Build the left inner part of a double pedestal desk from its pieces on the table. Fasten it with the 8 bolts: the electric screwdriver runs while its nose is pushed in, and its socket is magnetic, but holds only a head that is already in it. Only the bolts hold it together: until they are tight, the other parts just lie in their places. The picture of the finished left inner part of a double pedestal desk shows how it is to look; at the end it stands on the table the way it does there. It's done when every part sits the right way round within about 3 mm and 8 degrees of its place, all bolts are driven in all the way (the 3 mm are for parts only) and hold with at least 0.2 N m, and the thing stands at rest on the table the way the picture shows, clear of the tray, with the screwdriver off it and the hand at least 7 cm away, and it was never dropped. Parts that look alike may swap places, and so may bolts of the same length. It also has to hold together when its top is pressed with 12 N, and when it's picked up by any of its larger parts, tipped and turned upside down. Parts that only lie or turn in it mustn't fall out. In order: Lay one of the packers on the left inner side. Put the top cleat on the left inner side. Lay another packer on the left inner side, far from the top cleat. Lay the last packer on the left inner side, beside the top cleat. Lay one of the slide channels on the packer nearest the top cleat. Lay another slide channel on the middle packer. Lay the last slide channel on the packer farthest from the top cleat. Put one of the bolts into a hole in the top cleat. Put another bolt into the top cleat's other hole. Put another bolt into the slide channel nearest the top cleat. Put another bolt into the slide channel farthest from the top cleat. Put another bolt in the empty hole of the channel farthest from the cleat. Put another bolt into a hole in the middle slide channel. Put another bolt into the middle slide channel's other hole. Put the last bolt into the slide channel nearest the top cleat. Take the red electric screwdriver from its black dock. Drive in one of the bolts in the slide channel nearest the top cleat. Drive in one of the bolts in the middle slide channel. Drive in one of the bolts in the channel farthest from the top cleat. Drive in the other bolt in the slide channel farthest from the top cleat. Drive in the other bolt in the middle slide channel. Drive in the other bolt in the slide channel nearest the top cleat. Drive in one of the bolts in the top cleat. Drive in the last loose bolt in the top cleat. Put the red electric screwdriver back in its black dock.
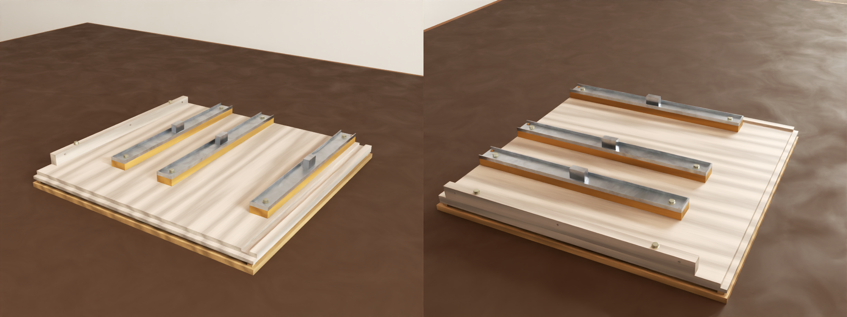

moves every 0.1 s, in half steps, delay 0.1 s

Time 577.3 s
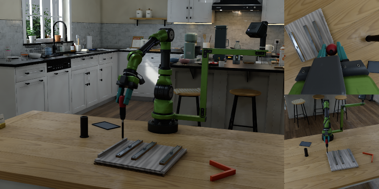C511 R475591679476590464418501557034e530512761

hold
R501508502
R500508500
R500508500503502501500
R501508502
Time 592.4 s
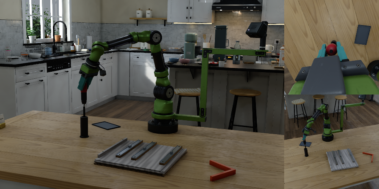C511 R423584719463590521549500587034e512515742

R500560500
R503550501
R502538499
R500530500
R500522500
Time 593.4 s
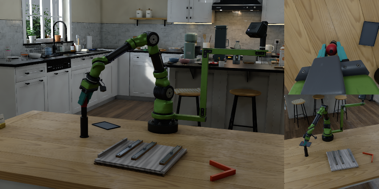C511 R423600719462590521549500587034e508517739

hold
hold
hold
hold
R502498499
R502500499499500498524
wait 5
R498492501
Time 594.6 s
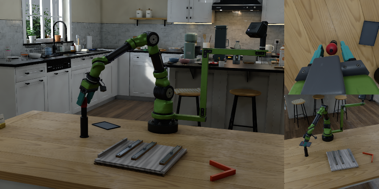C511 R423600719463590521549500587058e508517739

R498480501
R500460500500500500504
R500438500
R500426500
R500428500
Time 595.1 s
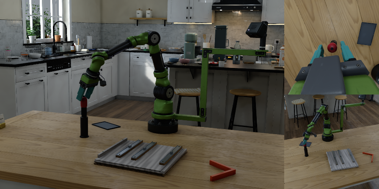C511 R423591719463590521549500587060e510516741

R500442500
R500464500
R500482500
hold
hold
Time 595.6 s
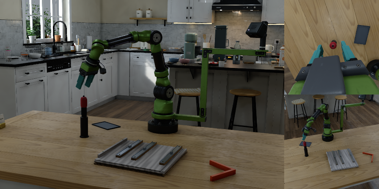C511 R423578719463591521549500587062e512515743

hold
hold
hold
hold
hold
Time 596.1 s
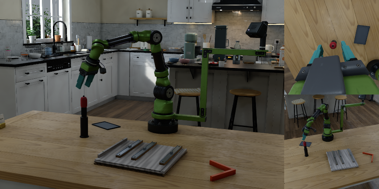C511 R423578719463591521549500587062e512515743

hold
hold
hold
hold
hold
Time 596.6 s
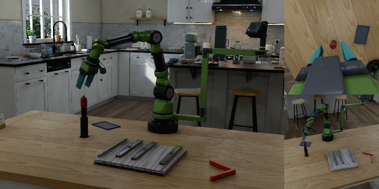C511 R423578719463591521549500587062e512515743

done
